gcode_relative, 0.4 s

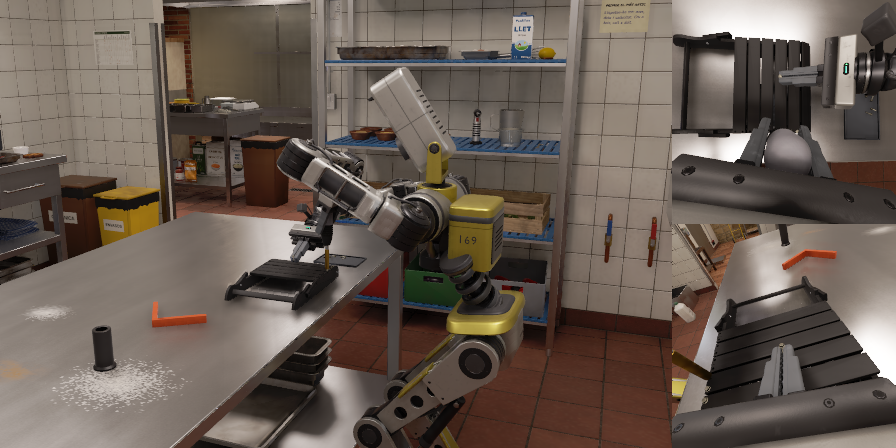R 471 -19 65, 3 88 -47, 100 -4 0, 2. L 372 -9 168, 42 -7 -90, -16 -99 0, 34. Base. Camera -442 1716 653, 40 -89 -24, -91 -41 -1

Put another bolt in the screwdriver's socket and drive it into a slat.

T1 G91 G1 X0.7 Y4.6 Z-3.7 A0.0 B0.0 C0.0 S0.0
T2 G91 G1 X-0.1 Y-0.1 Z-0.6 A0.0 B0.0 C0.0 S24.4
